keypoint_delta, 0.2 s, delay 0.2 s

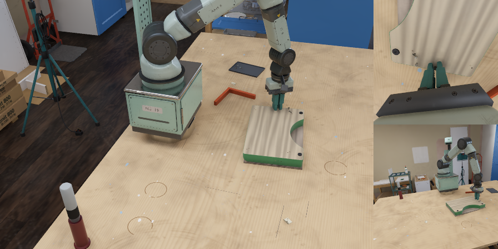R 316 936 1401, 0 100 0, -98 0 -18, 10. Camera 1749, -3 58 81, 100 5 0

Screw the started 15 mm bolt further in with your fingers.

R501499500489500498509500501
